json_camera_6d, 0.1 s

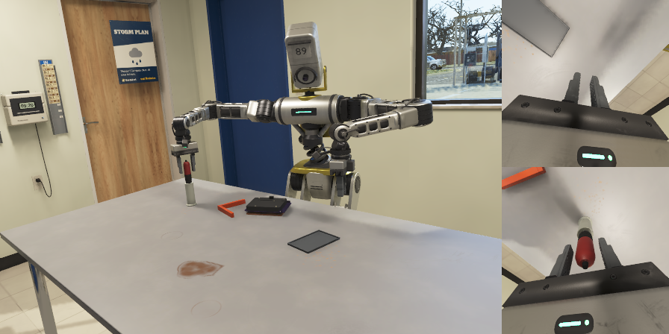R -286 12 1734, 9 97 23, -88 18 -43, 48. L 315 86 1341, 8 97 23, 46 -24 86, 20. Base. Camera 549, -9 -97 -23
{"right": {"position": [-0.286, 0.012, 1.734], "rotation": [0.461, 0.161, -0.873, -0.883, 0.179, -0.433], "gripper": 0.048}, "left": {"position": [0.315, 0.086, 1.341], "rotation": [-0.886, -0.033, 0.462, 0.456, -0.238, 0.857], "gripper": 0.020}, "base": [0.000, 0.000, 0.000]}

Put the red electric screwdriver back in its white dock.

{"right": {"position": [-0.290, -0.029, 1.724], "rotation": [0.461, 0.162, -0.873, -0.883, 0.180, -0.433], "gripper": 0.048}, "left": {"position": [0.315, 0.086, 1.341], "rotation": [-0.886, -0.033, 0.462, 0.456, -0.238, 0.858], "gripper": 0.020}, "base": [0.000, 0.000, 0.000]}
